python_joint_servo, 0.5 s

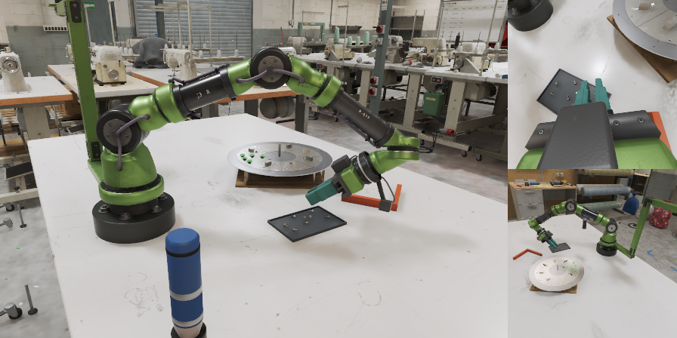R joints 34 62 0 63 -115 -131 65, 362 -169 45, -46 64 -61, 82 58 -1, 13. Camera -172 -743 401, 51 79 -35, 84 -54 1
arm.servo_j([0.586, 1.088, -0.004, 1.098, -2.011, -2.293, 1.142])
arm.gripper.move(0.013)

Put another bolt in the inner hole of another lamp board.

arm.servo_j([0.583, 1.103, -0.011, 1.096, -2.018, -2.274, 1.122])
